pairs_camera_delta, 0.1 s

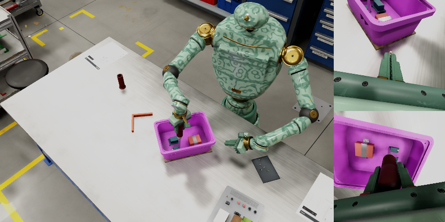R 68 97 1647, 1 65 76, -80 46 -38, 35. L 333 177 1708, -71 7 70, 47 -69 55, 2. Base. Camera 1521, -6 -64 -76

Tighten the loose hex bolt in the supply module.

R: position x=+1 y=+1 z=+1 rotation rx=-0.2 ry=+0.1 rz=+0.0 grip=-12 | L: position x=+0 y=+0 z=+0 grip=-1
